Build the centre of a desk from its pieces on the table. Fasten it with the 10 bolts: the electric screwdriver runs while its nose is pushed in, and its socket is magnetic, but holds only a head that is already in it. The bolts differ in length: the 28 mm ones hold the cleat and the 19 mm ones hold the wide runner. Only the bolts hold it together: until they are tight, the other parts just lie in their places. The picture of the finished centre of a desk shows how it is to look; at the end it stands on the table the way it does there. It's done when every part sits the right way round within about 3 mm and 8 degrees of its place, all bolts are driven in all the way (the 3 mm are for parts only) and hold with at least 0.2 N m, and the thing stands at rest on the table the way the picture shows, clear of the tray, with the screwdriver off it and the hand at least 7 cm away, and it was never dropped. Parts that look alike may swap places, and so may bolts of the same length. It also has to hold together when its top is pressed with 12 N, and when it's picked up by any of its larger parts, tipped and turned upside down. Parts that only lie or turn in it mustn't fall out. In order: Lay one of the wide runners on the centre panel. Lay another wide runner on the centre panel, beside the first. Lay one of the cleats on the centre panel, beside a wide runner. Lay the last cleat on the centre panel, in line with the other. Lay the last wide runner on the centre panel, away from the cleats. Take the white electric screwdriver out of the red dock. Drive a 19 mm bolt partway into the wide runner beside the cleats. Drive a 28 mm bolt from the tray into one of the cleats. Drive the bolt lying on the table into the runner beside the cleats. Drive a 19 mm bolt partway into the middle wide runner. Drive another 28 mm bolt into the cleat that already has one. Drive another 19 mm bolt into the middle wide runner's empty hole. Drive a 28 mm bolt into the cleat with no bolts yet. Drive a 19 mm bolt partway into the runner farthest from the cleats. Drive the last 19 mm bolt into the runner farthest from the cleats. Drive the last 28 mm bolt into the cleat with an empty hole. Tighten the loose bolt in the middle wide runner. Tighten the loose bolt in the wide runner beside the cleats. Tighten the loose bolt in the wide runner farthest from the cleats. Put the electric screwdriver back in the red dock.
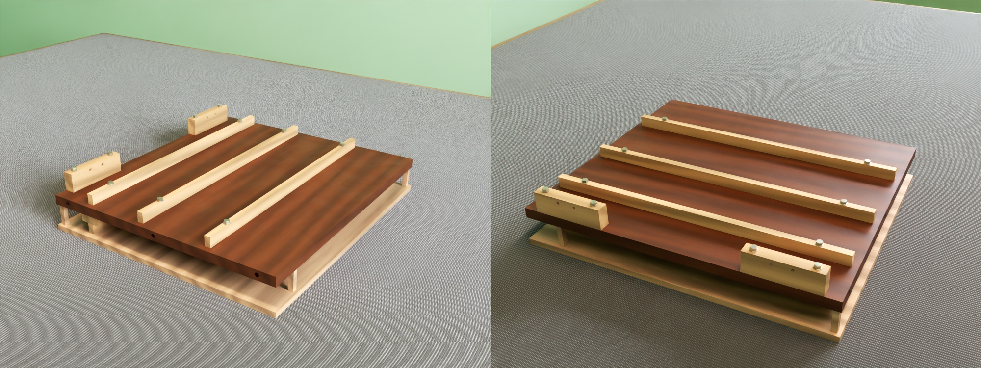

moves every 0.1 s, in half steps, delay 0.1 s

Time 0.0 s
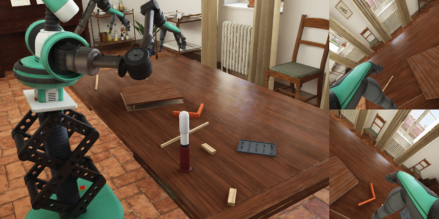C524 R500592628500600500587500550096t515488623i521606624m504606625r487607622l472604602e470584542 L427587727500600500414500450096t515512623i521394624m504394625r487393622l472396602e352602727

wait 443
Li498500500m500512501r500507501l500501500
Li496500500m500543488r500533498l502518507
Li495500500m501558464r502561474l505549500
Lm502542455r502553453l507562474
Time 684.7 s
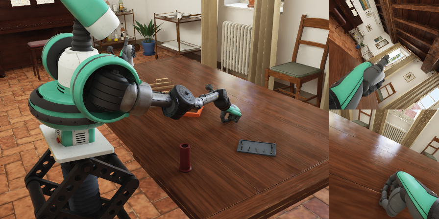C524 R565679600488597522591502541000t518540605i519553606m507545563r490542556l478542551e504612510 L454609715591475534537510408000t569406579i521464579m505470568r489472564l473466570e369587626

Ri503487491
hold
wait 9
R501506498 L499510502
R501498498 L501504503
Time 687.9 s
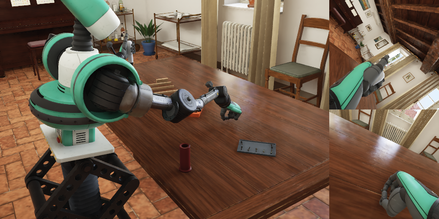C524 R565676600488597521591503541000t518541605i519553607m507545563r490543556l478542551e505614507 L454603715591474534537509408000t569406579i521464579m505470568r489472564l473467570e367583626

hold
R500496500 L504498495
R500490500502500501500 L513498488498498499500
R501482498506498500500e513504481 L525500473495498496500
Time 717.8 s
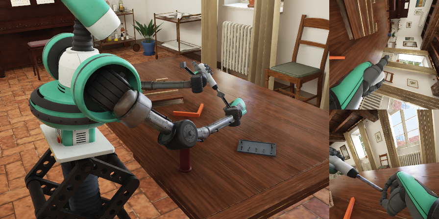C524 R565657599469549581581469550000t518541605i519553607m507545563r490543556l478542551e505631487 L547611629566456561533444424000t569406579i521464578m505471568r489472564l473467569e446623597

R499500502497496503500 L500494489516526485500
R500498500497496503500 L500492487516526485500
R498498499497496501500 L498492487516526485500
R497498501497496501500 L498492487516526485500
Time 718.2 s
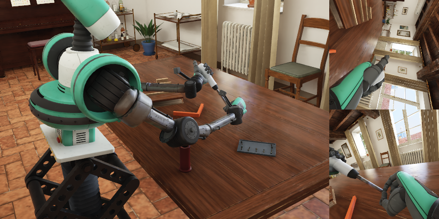C524 R565657599465550579580472553000t518540606i519553607m507545563r490543556l478542551e506629488 L547609626570441542512453413000t569406579i521464578m505471568r489472564l473467569e440625603

R499498502495496502500 L496494488516526485500e479492524
R499496502495496502500t501511495 L495494490516524485500
R499496502497496501500t502514491i502490495 L495494490514524484500i500500494
R498500499497496503500t502513492l500500501 L495498490514526486500
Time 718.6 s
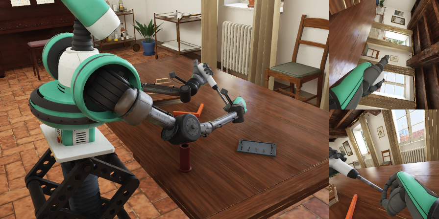C524 R565657599462552577578474556000t518540606i520551605m507545563r490543556l478542551e507627489 L547607623568429520491465407000t569406579i521464578m505471568r489472564l473467569e435623607

R499498502497496503500m500500501r500500501 L495498490516526485500
R499498502497496501500t502514491i502489493 L495498490515526486500
Rt502515491i502488492 L496498492510520491500
hold
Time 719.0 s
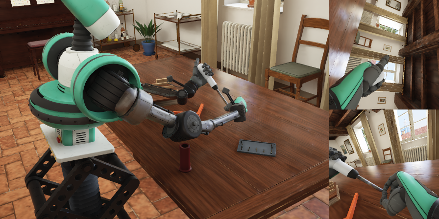C524 R564657599459552575577476559000t518542605i520551606m507545563r490543557l478542551e508625490 L546607620562421499471479406000t569406579i521464578m505471568r489472564l473467569e432622610

Rt502516490i502487491m500500499r500500499
hold
Ri503486491l500500499
Ri503486490
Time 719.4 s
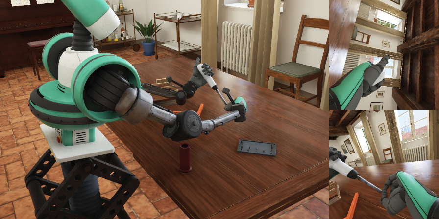C524 R565657599459552574577476559000t518543606i520551607m507545563r490543556l478542551e508625491 L545607619560420494467482407000t569406579i521464578m505471568r489472564l473467569e432622611

Rt503516489
Rt503513491i503488492l501500500
Rm500500501r500500501l501500501
hold
Rt502513492 Ll500499496
Ri502489493m500500501
Rt502512492
Rt502511493i502491494m500500501r500499501l500499501
Rt502510494m500500501
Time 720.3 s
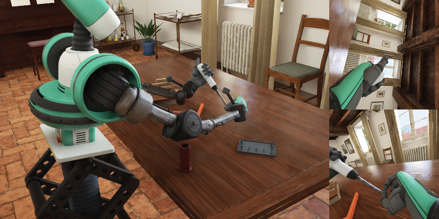C524 R565657599459552574577476559000t517543606i520550607m507545564r490543557l478541552e508625491 L545607619561421494467482407000t569406579i521464578m505471567r489472564l473467569e432622611

Rm500500502
R497500501r500500501l501500501
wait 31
Rt502508494i502493495m500500501r500500501l500500501
Rt501501497i500501498m500499503r500498503l501499502
Rt500492501i499508500m500500504r500499503l501498503
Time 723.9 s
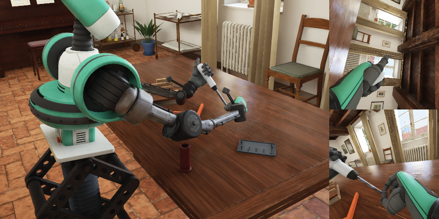C524 R564657599459552574577476559000t517543606i519550607m507544566r490542559l479541553e508625491 L545607619561421494467481407000t569406579i521464578m505471567r489472564l473467569e431622611

Rt500490502i498510501m499501504l500499502
Rt501490503i499508502m499501504r500500502l500500502 Lr500498495
Rt502492501m500500502r500500502l500500502
Rm500500502r500500502 Lm500498493
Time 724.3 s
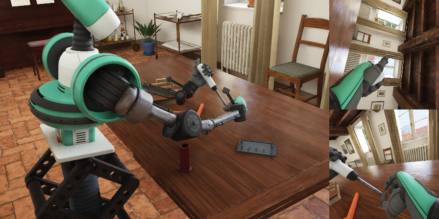C524 R564657599459552574577476559002t516535606i518560608m506545571r490541562l479539556e508625491 L545607619561421494467481408000t569406579i521464578m505471567r489473564l473467569e431622611

Rr500500502l500500502
Rt502499500m500500501r500500502l500500502
Rt500501500m500499501
Rt500502500r500499501
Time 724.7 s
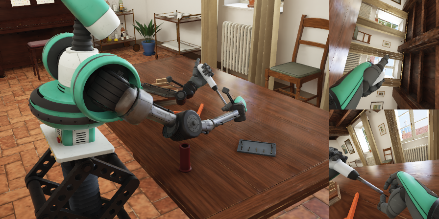C524 R564657599458552574577476559007t518530607i518561608m506545573r490541565l479539559e508625491 L545607619561421495467481408000t569406579i521464578m505471567r489473563l473467569e432622611

Rm500499501
hold
hold
hold
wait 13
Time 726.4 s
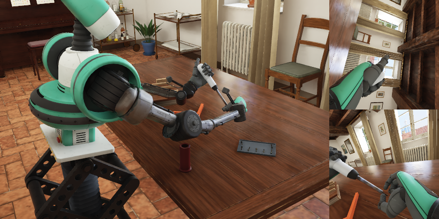C524 R564657599459552574577476559005t518532607i518561608m506543574r490540566l479539560e508625491 L545607619560420495467480408000t569406579i521464578m505471567r489473563l473467569e432622611

hold
hold
hold
hold
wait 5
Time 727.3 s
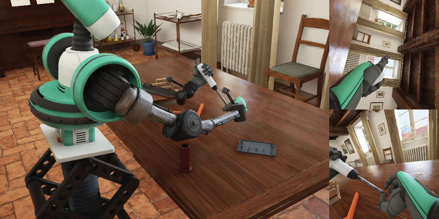C524 R564657599459552574577476559005t518532607i518561608m506543574r490540566l479539560e508625491 L545607619560420495467480408000t569406579i521464578m505471567r489473563l473467569e432622611

hold
hold
hold
hold
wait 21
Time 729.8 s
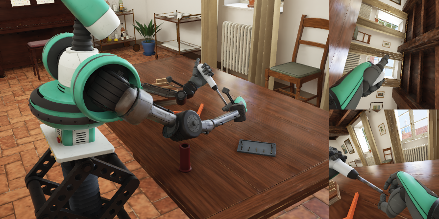C524 R564657599459552574577476559005t518532607i518561608m506543574r490540566l479539560e508625491 L545607619560420495467480408000t569406579i521464578m505471567r489473563l473467569e432622611

hold
hold
hold
hold
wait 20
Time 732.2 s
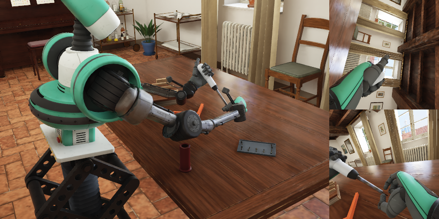C524 R564657599459552574577476559005t518532607i518561608m506543574r490540566l479539560e508625491 L545607619560420495467480408000t569406579i521464578m505471567r489473563l473467569e432622611

hold
hold
hold
hold
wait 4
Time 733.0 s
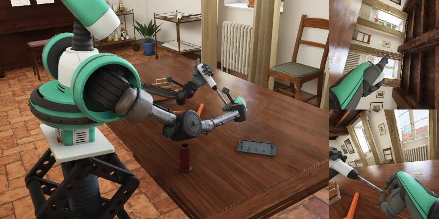C524 R564657599459552574577476559005t518532607i518561608m506543574r490540566l479539560e508625491 L545607619560420495467480408000t569406579i521464578m505471567r489473563l473467569e432622611

hold
hold
hold
hold
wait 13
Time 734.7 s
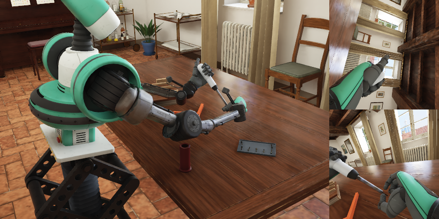C524 R564657599459552574577476559005t518532607i518561608m506543574r490540566l479539560e508625491 L545607619560420495467480408000t569406579i521464578m505471567r489473563l473467569e432622611

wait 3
R501498498
R503498491497500501500 L497492503501500498500
R509500482496502501500 L494488506
R513504464492504497500 L489482513500498500500
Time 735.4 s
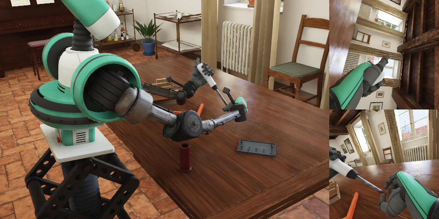C524 R565657598459553574577478559005t518532607i518561608m506543574r490540566l479539560e508625490 L545607620560420495467481408000t569406579i521464578m505471567r489473563l473467569e432622611

R516508444486508497500i500499500 L482478521501498503500
R516510425479512495500t500501500e523506406 L474476537502494507500e470482532
R512512413472514494500t499501500 L468480554503490510500
R512514407469516493500t499503499i500497499m500500499r500500499l500500499 L464486570505486515500
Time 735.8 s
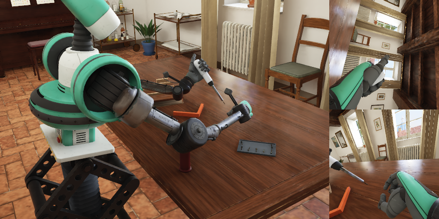C524 R569659585466563570581482556004t518533607i518560608m506543574r490540566l479539560e511627477 L541603626563422496471481406000t569406579i521464578m505471567r489473563l473467569e427620615

R516516406469516493500t500501500i500499500m500501500r500501500l500499500 L460490581508484518500
R519516405469516493500t500501500l500499500 L458492587508482520500e450474533
R520514407468516495500i500501500m500500501r500500501l500500501 L456494588508480520500
R522514408468516495500 L458494587508480520500
